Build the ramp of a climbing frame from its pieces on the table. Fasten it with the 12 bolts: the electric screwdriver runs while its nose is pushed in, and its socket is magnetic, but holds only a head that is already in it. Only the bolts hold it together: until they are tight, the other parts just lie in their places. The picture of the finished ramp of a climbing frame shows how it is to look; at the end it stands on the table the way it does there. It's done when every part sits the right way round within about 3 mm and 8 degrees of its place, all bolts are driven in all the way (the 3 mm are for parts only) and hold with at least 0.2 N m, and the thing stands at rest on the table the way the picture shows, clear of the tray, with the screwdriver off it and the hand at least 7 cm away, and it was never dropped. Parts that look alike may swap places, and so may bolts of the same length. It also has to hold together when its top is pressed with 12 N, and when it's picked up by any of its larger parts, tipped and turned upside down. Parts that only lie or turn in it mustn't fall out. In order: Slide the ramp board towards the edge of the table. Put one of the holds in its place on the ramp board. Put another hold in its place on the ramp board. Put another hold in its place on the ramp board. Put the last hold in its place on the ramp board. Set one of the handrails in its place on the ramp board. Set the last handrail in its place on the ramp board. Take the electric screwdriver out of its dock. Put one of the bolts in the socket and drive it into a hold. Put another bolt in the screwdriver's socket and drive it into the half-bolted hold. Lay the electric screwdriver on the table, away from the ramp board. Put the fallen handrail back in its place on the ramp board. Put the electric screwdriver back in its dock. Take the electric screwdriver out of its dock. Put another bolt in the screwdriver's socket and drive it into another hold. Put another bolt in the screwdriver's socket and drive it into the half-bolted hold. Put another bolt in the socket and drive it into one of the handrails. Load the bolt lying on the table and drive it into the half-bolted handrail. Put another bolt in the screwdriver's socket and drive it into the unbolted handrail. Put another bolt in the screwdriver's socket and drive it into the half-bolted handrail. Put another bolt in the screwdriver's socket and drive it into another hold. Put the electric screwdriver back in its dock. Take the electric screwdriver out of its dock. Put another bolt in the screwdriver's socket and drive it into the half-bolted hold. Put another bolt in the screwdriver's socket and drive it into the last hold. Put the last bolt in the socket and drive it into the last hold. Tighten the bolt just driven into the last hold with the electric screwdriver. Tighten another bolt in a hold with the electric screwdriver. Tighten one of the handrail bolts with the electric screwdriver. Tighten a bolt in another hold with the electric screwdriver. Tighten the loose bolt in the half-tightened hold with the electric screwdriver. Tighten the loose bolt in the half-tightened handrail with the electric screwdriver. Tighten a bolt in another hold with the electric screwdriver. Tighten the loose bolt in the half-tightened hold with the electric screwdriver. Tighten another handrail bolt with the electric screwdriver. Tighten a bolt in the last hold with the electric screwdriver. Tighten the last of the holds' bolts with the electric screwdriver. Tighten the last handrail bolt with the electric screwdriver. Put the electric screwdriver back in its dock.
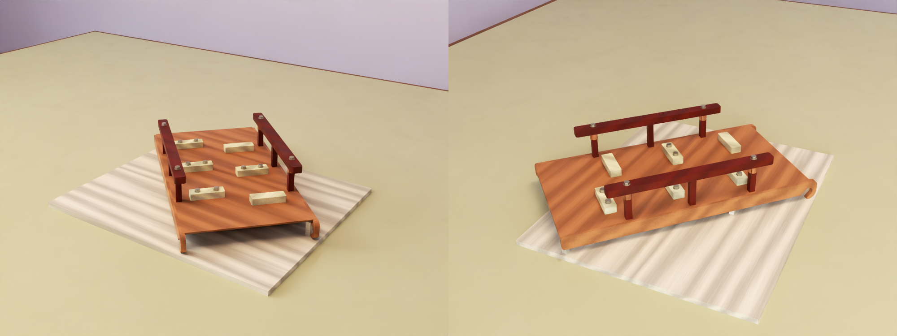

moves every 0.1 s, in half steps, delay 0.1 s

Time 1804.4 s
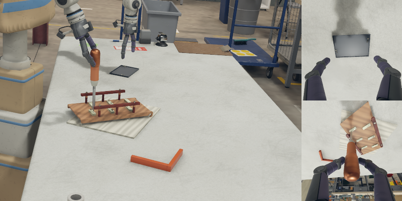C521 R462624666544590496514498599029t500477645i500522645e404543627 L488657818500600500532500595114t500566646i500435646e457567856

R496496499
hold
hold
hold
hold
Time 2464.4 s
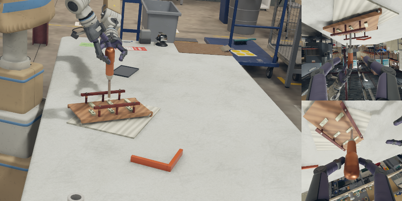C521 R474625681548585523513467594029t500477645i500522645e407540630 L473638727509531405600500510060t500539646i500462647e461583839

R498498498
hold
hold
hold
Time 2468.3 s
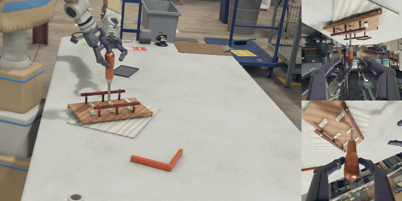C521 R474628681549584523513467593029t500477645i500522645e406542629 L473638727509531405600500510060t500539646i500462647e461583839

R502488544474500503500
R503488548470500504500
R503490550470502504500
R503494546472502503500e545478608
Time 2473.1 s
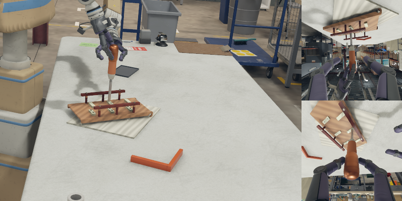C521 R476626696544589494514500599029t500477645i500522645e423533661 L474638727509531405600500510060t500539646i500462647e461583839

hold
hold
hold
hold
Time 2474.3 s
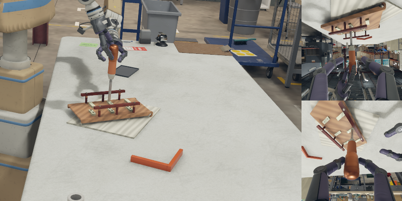C521 R476626696544589494514500599029t500477645i500522645e423533661 L474638722509531405600500509045t500532646i500471646e463585832

L505496418
L503498432
L502498447
L501496461i500501500
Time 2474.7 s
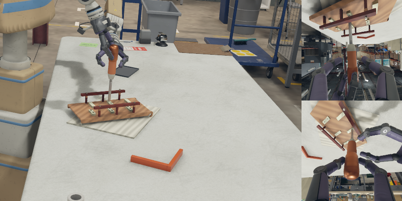C521 R476626696544589494514500599029t500477645i500522645e423533661 L476638703509531405600500509049t500533646i500467646e464587818

L499496476
L500498488
hold
hold
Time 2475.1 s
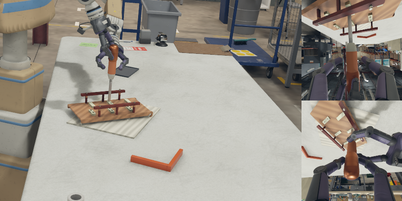C521 R476626696544589494514500599029t500477645i500522645e423533661 L477638697509531405600500510048t500533646i500468646e463588812

L496496501
hold
hold
hold
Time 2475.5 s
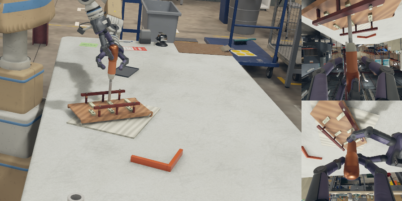C521 R476626696544589494514500599029t500477645i500522645e423533661 L477638697509531405600500510048t500533646i500468646e463588812

hold
Lt500498500i500503500
L496498501t500493499i500511498
Lt500486497i500520495
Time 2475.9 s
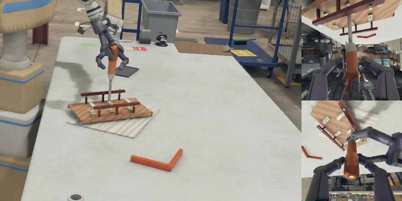C521 R476626696544589494514500599029t500477645i500522645e423533661 L477638697509531405600500510047t500532646i500468646e463588812

Lt500478493i500530489
Lt500479493i500527489
Rt500522491i500467484 L498498500t500505502i500492503
Lt500499501i500504501
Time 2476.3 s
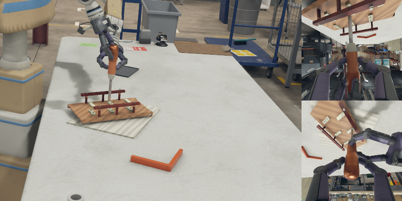C521 R476626696545589494514500599029t500477645i500522645e423533661 L476639697509531405600500510024t500522644i500481644e463588812

Lt500491497i500516495
Lt500483494i500527489
Lt500486495i500522491
Lt500481492i500528486
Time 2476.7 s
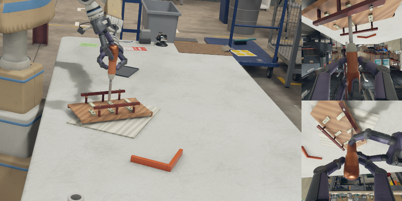C521 R476626696545589494514500599029t500477645i500522645e423533661 L476639697509531405600500510024t500522645i500481645e463588812

R496498501 Lt500480492i500530485
Lt500478491i500532484
Lt500478491
hold
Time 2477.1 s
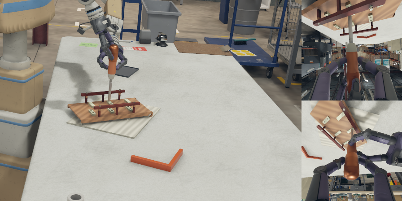C521 R476626696545589494514500599029t500477645i500522645e423533661 L476639697509531405600500510023t500521645i500482645e463588812

hold
hold
hold
hold
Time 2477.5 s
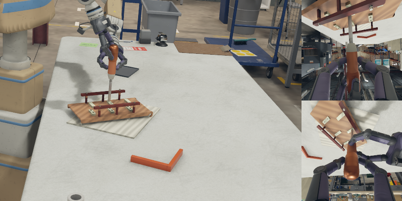C521 R476626696545589494514500599029t500477645i500522645e423533661 L476639697509531405600500510023t500521645i500481645e463588812

hold
hold
hold
hold
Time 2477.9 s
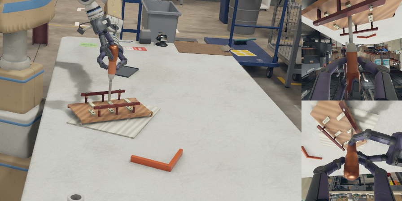C521 R476626696545589494514500599029t500477645i500522645e423533661 L476639697509531405600500510023t500521645i500481645e463588812

hold
hold
hold
hold
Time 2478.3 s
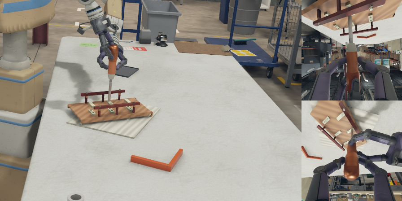C521 R476626696545589494514500599029t500477645i500522645e423533661 L476639697509531405600500510023t500521645i500481645e463588812

R498500500 L498500500
R498502500
R496504501 L498504498
R496504501 L496504499
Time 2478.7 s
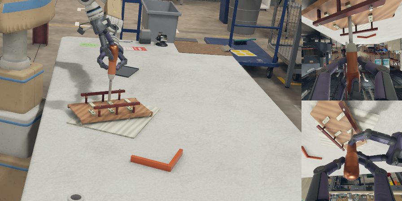C521 R476626696545589494514500599029t500477645i500522645e423534661 L476639697509531405600500510023t500521645i500481645e463588812

hold
L498502500
hold
Li500533483
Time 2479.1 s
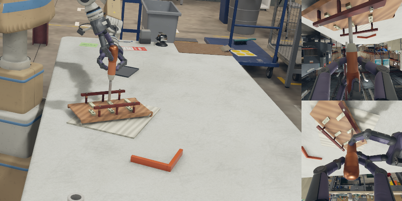C521 R476627696545589494514500599029t500477645i500522645e423534661 L476639697509531405600500510023t500521645i500481645e463589812

R498500500 L498500498
hold
hold
Ri500468485 L498500498
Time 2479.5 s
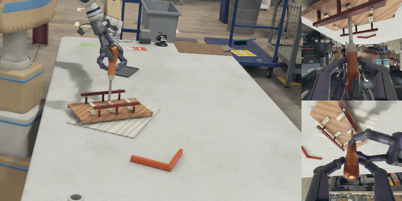C521 R476627696545589494514500599029t500477645i500522645e423534661 L476640697509531405600500510023t500521645i500482645e463589812

R496500501
hold
hold
hold
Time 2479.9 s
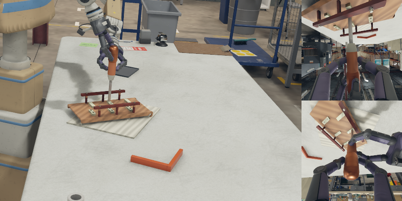C521 R476627696545589494514500599029t500477645i500522645e423534661 L476640697509531405600500510023t500521645i500482645e463589812

R498502500 L498502500
hold
hold
R496500501
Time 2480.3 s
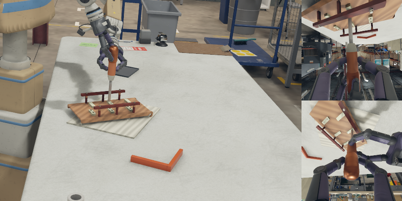C521 R476628696545589494514500599029t500477645i500522645e423534661 L476640697509531405600500510023t500521645i500482645e463589812

hold
hold
hold
R498500500
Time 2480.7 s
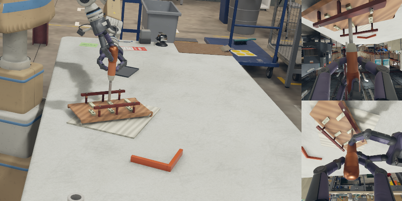C521 R476628696545589494514500599029t500477645i500522645e423534661 L476640697509531405600500510023t500521645i500482645e463589812

hold
hold
R496500501t500523491
L496500501
